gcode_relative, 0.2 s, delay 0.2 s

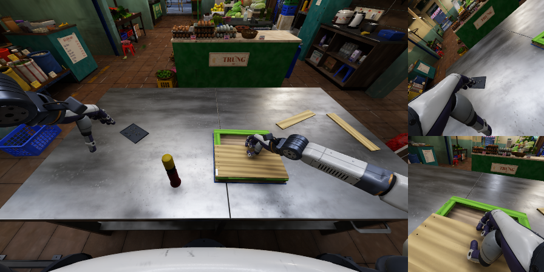R 529 -208 43, 0 53 -85, 100 -2 -1, 14, tips 17 26 107, 17 67 108, 6 43 74, -10 40 66, -21 39 60. L 429 330 266, 0 0 -100, -100 0 0, 96, tips 15 12 123, 21 -106 124, 4 -106 125, -13 -107 122, -28 -104 102. Base. Head 0 48. Camera 129 0 589, 67 0 -74, 0 -100 0

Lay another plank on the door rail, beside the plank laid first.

T1 G91 G1 X-0.7 Y0.0 Z-2.0 A0.0 B0.0 C0.0 S14.3
